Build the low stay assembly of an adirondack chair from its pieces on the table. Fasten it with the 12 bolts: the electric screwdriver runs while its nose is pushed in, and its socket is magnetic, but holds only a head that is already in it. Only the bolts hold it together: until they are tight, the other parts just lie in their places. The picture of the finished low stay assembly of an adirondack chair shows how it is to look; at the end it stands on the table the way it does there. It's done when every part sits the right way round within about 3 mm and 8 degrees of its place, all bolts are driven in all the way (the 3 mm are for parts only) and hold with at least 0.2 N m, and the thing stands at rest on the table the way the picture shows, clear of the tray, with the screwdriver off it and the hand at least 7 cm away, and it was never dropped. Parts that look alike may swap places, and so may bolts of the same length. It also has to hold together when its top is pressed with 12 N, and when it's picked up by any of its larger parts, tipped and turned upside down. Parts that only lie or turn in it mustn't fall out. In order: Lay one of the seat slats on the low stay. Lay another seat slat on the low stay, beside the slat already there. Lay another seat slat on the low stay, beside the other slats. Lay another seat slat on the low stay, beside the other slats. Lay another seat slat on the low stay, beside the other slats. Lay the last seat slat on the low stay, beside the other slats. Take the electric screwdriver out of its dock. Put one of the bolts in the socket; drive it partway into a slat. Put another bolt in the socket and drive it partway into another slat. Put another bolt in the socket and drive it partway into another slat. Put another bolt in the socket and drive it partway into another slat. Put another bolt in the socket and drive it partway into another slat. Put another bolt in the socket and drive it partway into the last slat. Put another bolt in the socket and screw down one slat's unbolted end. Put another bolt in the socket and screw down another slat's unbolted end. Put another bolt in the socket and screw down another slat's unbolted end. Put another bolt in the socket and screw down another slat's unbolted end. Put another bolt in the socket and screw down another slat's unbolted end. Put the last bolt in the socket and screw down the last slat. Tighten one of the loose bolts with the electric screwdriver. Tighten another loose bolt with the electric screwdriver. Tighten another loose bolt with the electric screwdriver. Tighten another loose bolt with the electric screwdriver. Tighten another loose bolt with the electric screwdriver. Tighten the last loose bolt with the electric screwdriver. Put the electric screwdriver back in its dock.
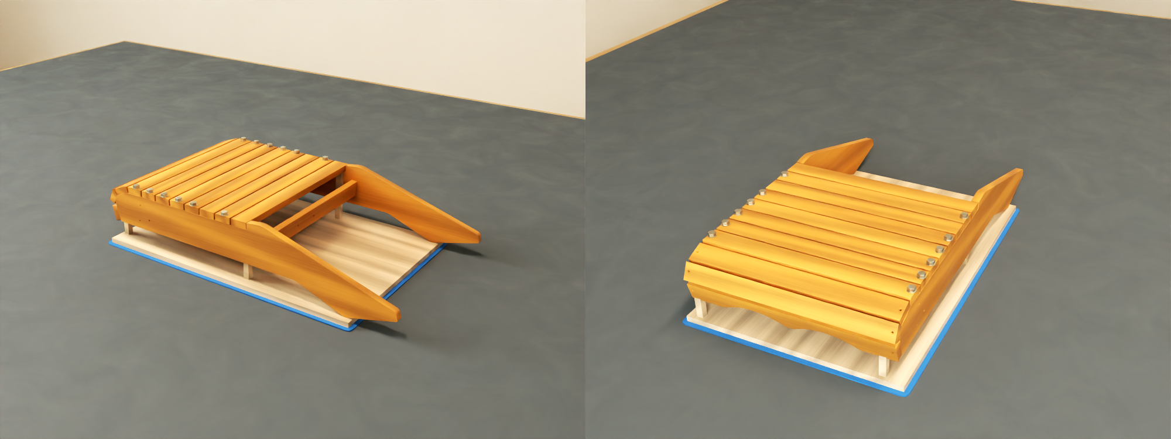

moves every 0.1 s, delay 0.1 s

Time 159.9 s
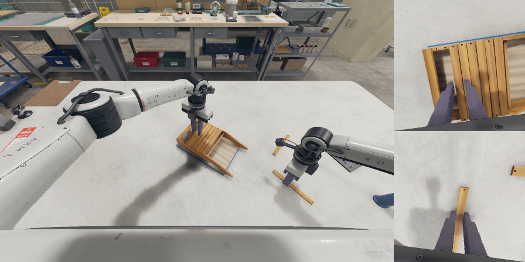C552 R597645293514598484576499565016e632548251 L500630348501600500583499444023e443551300 E500552

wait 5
Re500517489
hold
hold
hold
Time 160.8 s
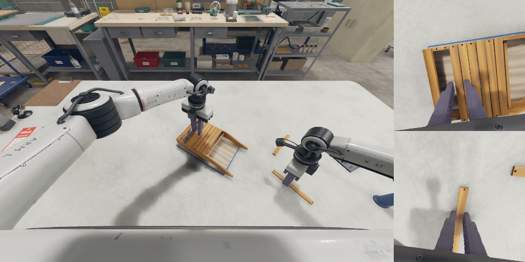C552 R597645293514598484576500565016e632552248 L500630348501600500583499444023e443551300 E500552

hold
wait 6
R500499500 L500499500
R500495500 L500497500
R497483500500500501500 L500491500
